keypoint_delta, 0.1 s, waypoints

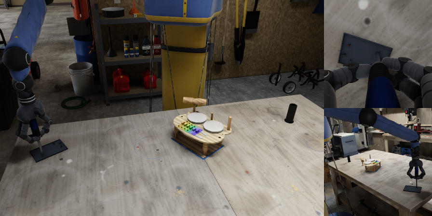R -549 691 942, -1 100 -2, -57 -2 -82, 11, tips 0 -19 157, 15 15 159, -15 14 160. Base. Camera 793, 0 50 87, 100 0 0

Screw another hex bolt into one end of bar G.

R496501475495500489503501508t500515490i500485491m500493498 B500500500
